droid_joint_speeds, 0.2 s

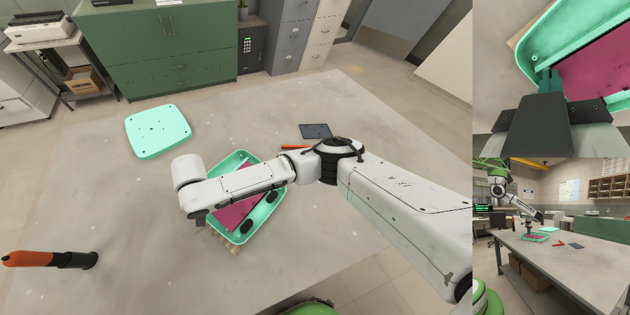R joints 28 58 -106 114 55 -90 86, 715 214 802, 0 0 -100, 8 -100 0, 5. Torso joints 451. Base. Head -20 56. Camera 509 171 1360, 52 -19 -83, -34 -94 0

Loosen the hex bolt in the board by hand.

[0.00, 0.00, 0.00, 0.00, 0.00, 0.00, 0.00, 1.00, 0.000, 0.000, 0.000, 0.00, 0.00, 0.00]
